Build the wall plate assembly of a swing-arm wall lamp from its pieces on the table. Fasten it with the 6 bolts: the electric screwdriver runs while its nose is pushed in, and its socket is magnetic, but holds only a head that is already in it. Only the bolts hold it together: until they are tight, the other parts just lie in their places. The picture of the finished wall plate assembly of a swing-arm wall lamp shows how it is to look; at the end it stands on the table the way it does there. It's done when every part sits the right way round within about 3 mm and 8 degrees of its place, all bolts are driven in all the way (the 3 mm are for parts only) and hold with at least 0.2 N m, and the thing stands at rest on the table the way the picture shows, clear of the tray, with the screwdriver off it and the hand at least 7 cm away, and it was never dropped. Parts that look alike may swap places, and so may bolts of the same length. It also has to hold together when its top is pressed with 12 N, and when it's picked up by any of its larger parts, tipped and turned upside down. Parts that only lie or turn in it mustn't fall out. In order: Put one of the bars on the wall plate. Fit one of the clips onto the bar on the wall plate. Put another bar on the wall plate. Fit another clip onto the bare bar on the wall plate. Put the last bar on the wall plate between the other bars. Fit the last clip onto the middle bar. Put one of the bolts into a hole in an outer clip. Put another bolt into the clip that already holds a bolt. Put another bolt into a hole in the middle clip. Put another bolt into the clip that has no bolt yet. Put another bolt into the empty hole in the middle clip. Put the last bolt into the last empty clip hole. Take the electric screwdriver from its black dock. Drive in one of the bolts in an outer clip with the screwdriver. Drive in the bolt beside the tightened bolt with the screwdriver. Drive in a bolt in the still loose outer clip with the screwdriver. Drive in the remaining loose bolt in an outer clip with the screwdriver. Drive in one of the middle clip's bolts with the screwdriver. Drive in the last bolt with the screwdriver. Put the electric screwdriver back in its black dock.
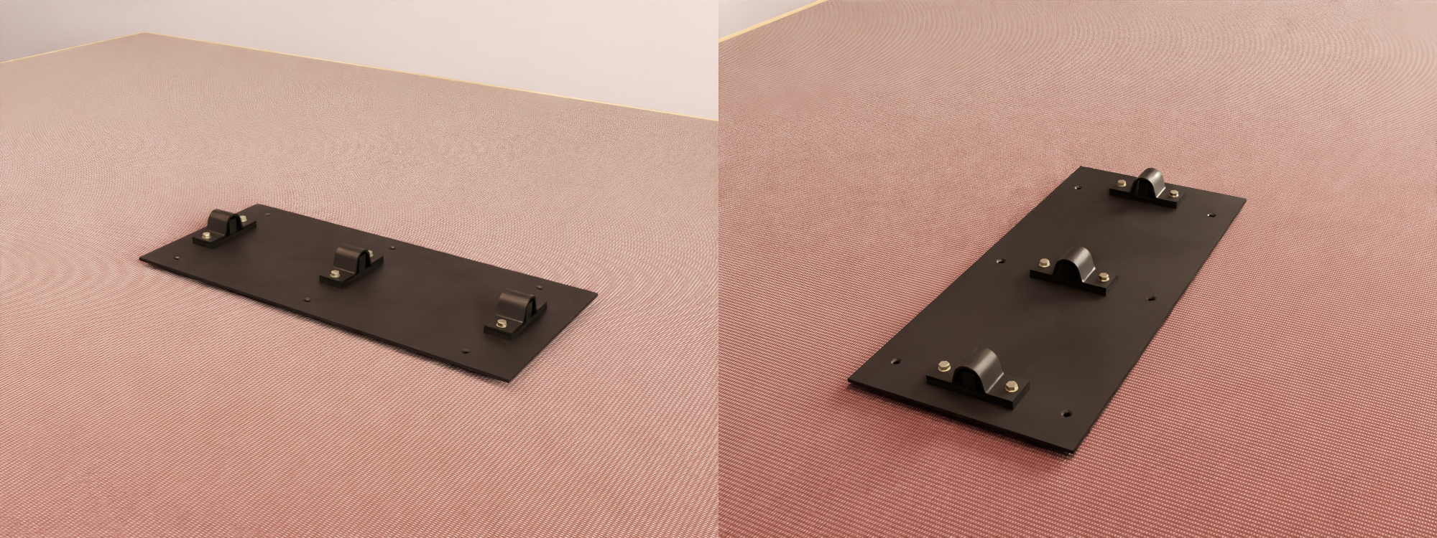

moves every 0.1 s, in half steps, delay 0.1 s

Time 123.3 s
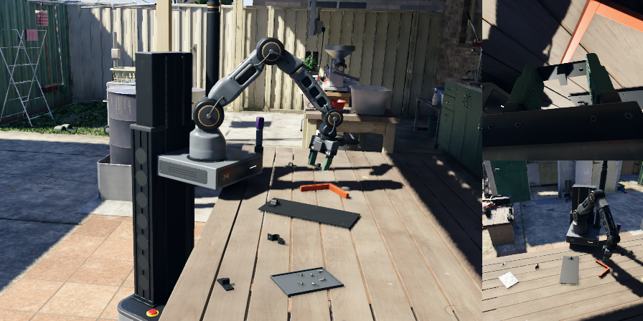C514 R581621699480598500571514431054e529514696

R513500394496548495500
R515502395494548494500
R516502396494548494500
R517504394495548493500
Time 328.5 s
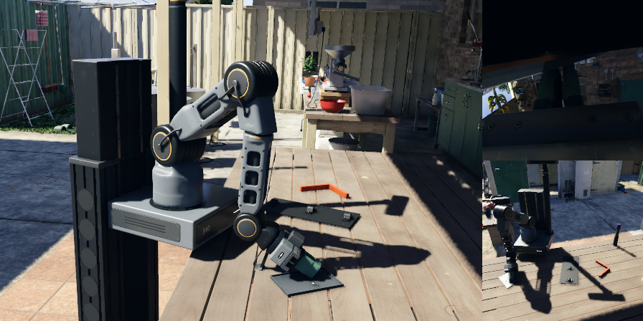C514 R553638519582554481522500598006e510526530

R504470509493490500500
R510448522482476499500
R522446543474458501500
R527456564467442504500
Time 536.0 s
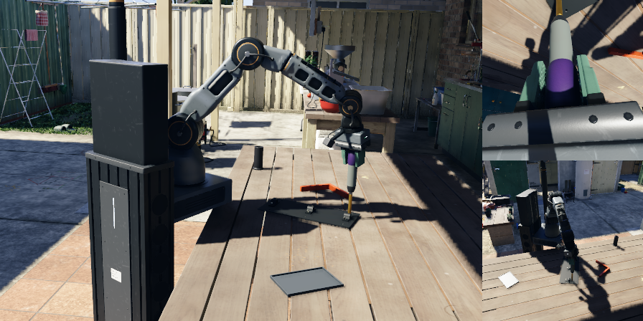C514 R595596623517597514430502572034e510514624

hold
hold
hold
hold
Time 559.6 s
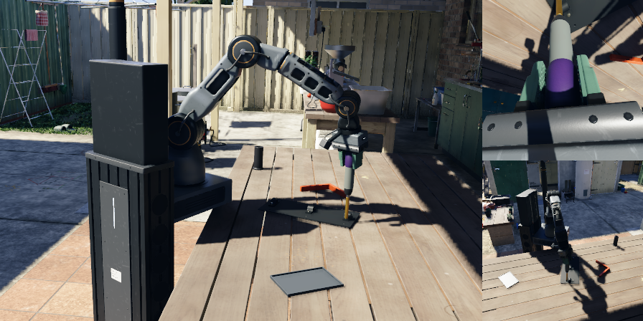C514 R591596614517598515430501572034e508512621

hold
R500510500
hold
hold
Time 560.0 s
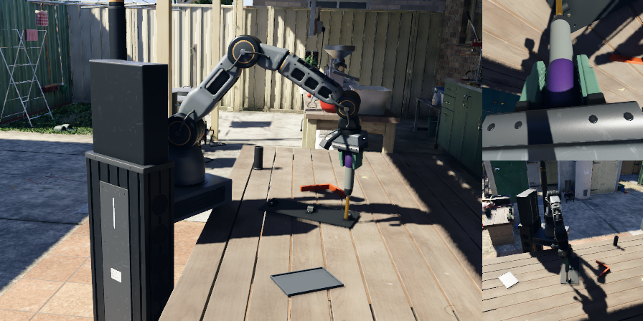C514 R591596614517598515430501572034e508512621

R500510500
hold
R500510500498502499500
hold
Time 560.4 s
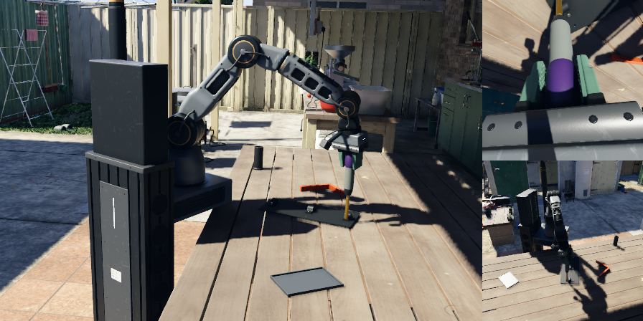C514 R591596614517598515430501572034e508512621

R500510500
hold
R500510500500502500500
hold
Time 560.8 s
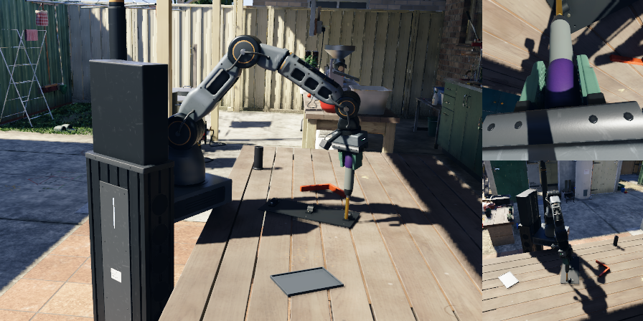C514 R591596614517598514430501571034e508512621

hold
R500512500
hold
hold
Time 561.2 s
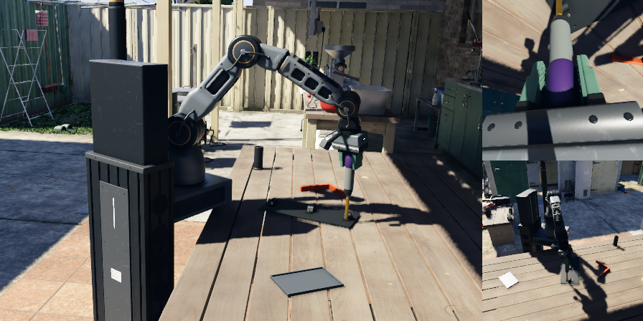C514 R591596614517598514430501572034e508512621

hold
hold
hold
hold
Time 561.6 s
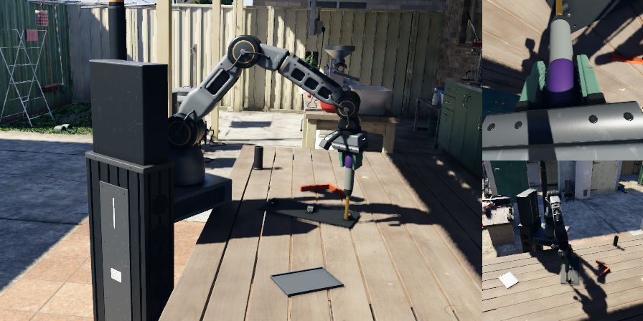C514 R591596614517598514431501572034e508512621

hold
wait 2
R500510500
R500504500
R500496500
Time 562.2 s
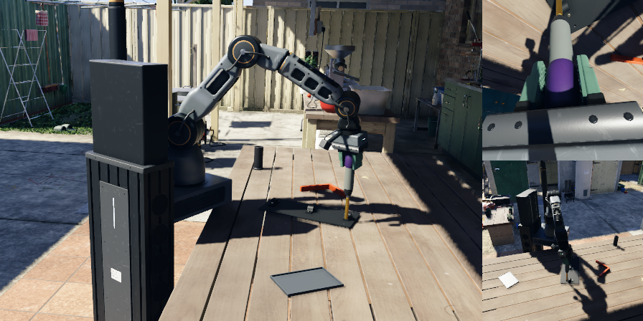C514 R591596614517598514431501572034e508512621

R496496491504500498500
R493500480512500495500
R492502470517500494500
R492502465519500495500
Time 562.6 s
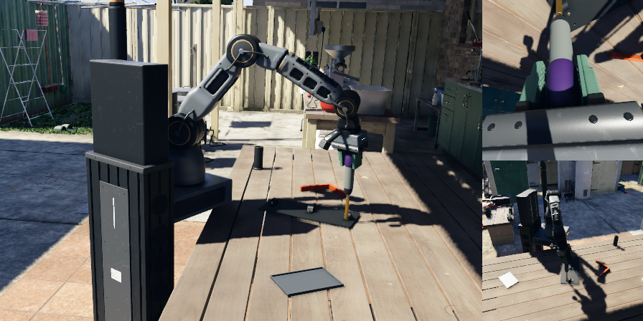C514 R590595612518596519431499572034e507512620

R490504466519500495500
R489504468517502494500
R489506471516502496500
R492506470515500497500
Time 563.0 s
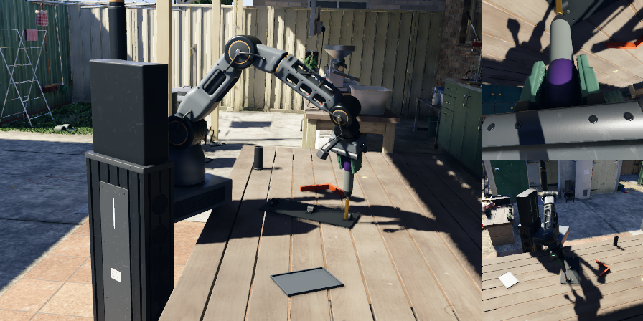C514 R588596605523591534431491571034e506512614

R493506473514498496500
R492506474513500498500
R492502477510500499500
R493498480507500500500
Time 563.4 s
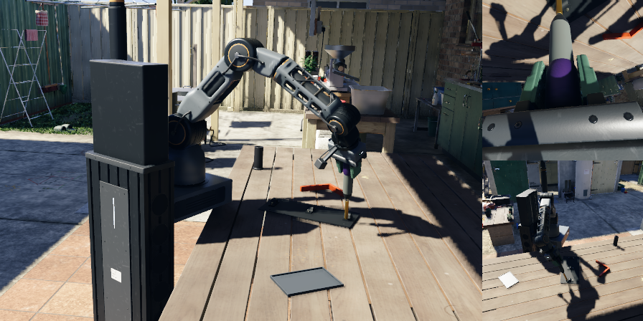C514 R587597600526585546430484570034e507515609

R494496487503500499500
hold
R500498500500500500500
hold
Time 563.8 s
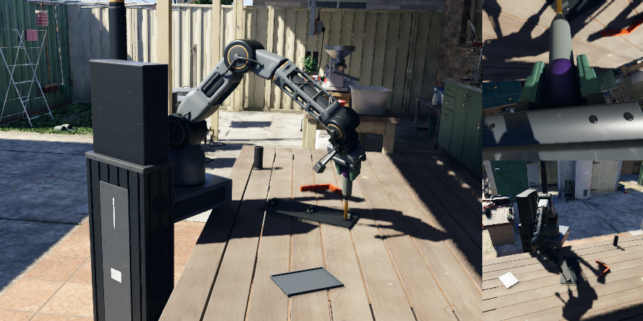C514 R586597597527583549430482569034e507515607

hold
hold
hold
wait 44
R500494500
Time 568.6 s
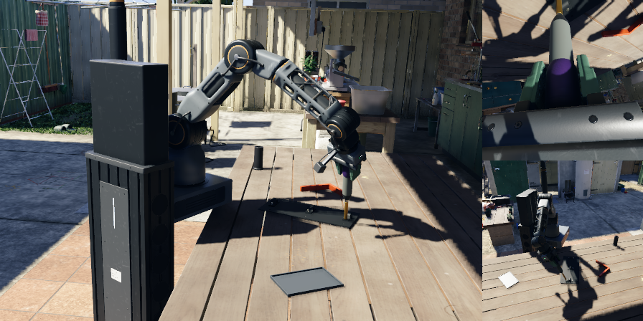C514 R586597597526583549430482569034e507515607

R500486500
R492468507498492499500
R479446520495478497500
R462440541490464497500
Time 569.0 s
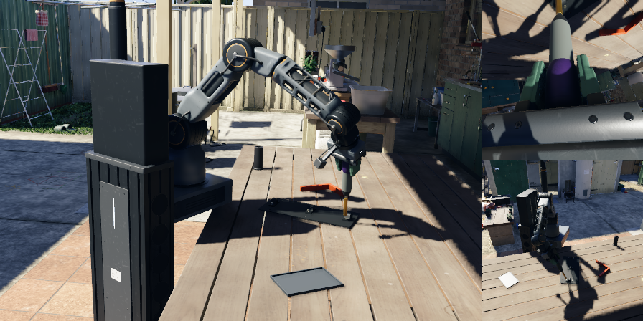C514 R585593598525584549427483566034e506514607

R447448559487452495500
R435464571485446494500
R430472580485444494500
R429480582485444494500
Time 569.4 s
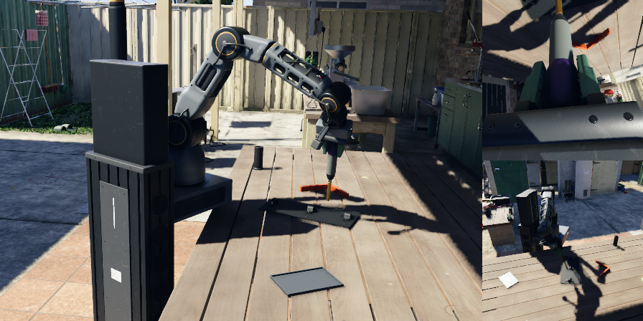C514 R573584611512588546408492539034e497507615

R427484582485446494500
R425488581485446494500
R424494579485446494500
R427502578487446495500
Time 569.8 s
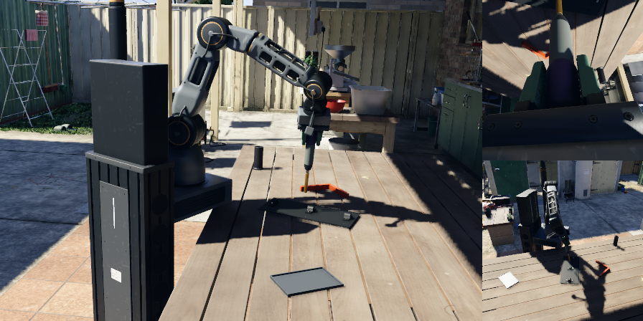C514 R558581628499593537400499501034e485500624

R429506579485444494500
R433516579485444494500
R439530573485444494500
R452536555489454496500
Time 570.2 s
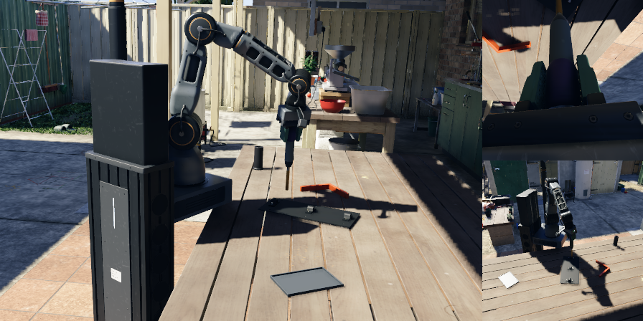C514 R544583644491597524408501461034e474497630

R470532531493472496500
R487520511497486498500
R496510502
hold
